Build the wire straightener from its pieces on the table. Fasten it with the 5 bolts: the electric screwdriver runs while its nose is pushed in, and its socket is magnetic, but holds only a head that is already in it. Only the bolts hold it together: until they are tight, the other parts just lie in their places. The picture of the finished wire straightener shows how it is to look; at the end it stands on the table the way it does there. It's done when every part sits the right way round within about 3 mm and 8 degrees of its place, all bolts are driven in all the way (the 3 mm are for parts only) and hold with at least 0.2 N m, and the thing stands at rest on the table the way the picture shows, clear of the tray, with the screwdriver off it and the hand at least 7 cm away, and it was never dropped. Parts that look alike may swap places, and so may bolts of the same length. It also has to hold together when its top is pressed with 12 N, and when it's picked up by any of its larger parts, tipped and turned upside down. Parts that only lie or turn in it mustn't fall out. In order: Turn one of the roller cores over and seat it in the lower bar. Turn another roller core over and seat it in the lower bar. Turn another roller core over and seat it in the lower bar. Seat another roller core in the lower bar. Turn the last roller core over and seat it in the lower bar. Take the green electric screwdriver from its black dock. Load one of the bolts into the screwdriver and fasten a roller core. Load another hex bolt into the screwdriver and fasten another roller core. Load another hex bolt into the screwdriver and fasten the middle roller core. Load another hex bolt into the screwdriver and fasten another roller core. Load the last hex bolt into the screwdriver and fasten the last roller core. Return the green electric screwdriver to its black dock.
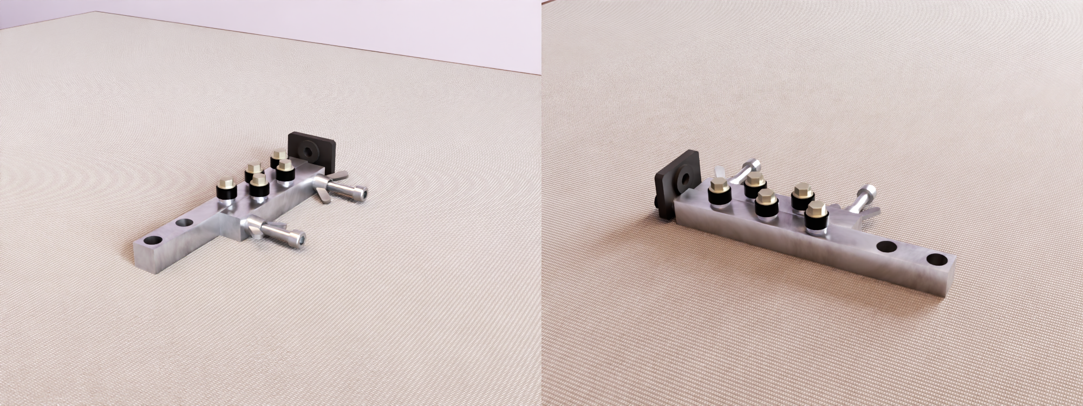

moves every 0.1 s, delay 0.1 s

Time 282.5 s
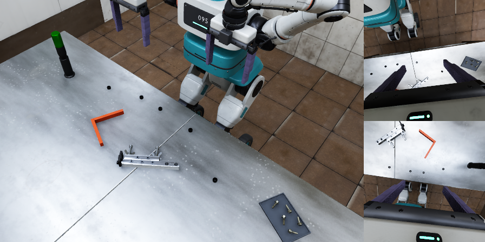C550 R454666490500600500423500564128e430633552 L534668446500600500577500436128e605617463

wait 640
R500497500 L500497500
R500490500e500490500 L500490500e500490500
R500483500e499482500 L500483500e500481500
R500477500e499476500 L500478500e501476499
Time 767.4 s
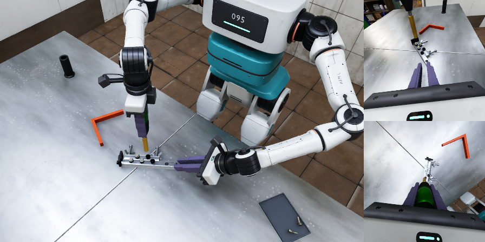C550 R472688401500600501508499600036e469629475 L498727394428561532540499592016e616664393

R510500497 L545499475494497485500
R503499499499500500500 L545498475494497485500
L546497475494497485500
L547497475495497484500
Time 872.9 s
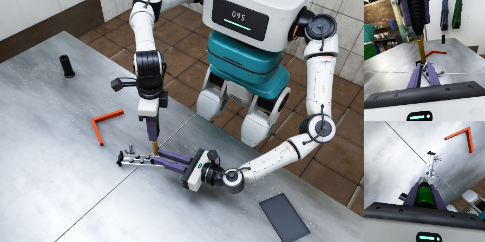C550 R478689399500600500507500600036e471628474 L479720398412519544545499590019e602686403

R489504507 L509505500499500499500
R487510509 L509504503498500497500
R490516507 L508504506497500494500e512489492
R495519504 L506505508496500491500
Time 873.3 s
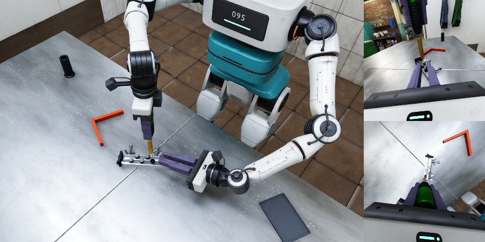C550 R473693402500600500507500600036e466629477 L483722399413523543544500590007e606686403

R498516502501500500500 L505507509494500488500
R500510501 L504508509494500488500
L504510507495500490500
R500500500 L503512504496500492500
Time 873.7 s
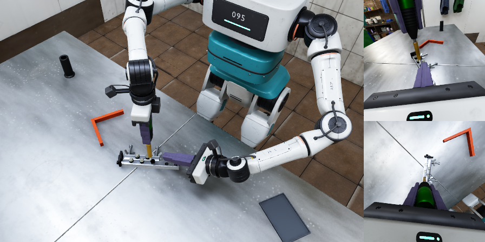C550 R472699403500600500507500600036e464632477 L485726403418540541544500590000e609678398

L502511502497500495500
L501510502
L500510501
L499510500
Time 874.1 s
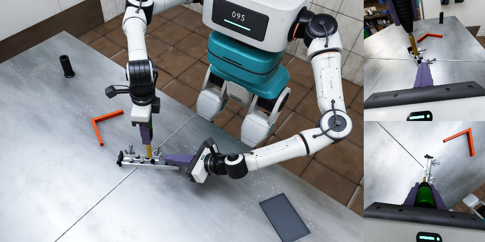C550 R472699403500600500507500600036e464633477 L486731404420546539544500590000e608675397

L500509500
L500508500
hold
L500501501
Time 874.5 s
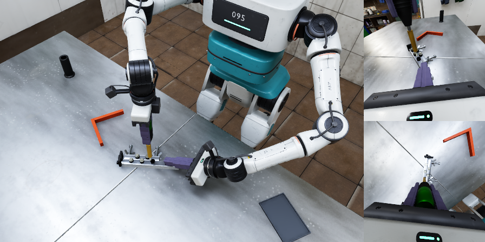C550 R472699403500600500507500600036e464633477 L486734403420546539544500590000e607678398

hold
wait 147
R501499500
R504501501
R507502501
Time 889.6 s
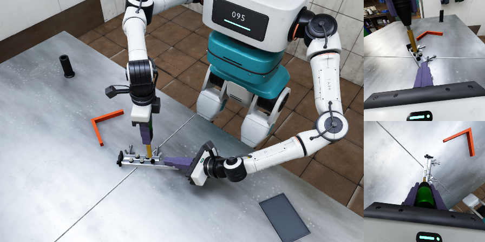C550 R472699403500600500507500600036e464633477 L486734403420546539544500590000e607678398

R505502501
hold
hold
hold
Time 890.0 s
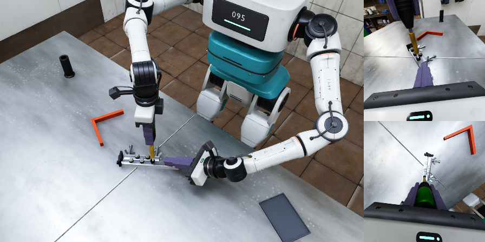C550 R474701403500600500507500600036e464633477 L486734403420546539544500590000e607678398

hold
hold
hold
hold
hold
hold
hold
hold
hold
R500499500
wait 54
R500500500
R499502501
R499503501
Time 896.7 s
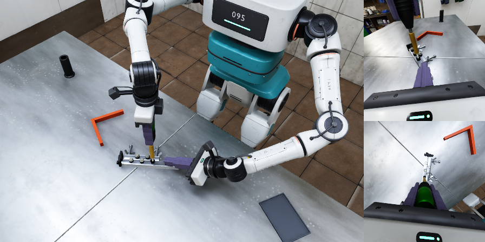C550 R474701403500600500507500600036e464633477 L486734403420546539544500590000e607678398

R500499500
R501497500
hold
hold
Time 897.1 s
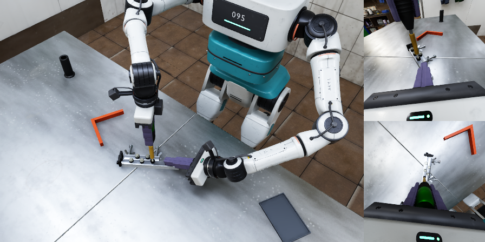C550 R474701403500600500507500600036e464633477 L486734403420546539544500590000e607678398

hold
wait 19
R500497501
R500495501
R500495500
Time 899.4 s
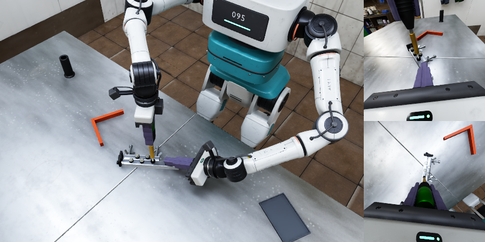C550 R474701403500600500507500600036e463633478 L486734403420546539544500590000e607678398

hold
hold
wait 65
R500500500
R500501500
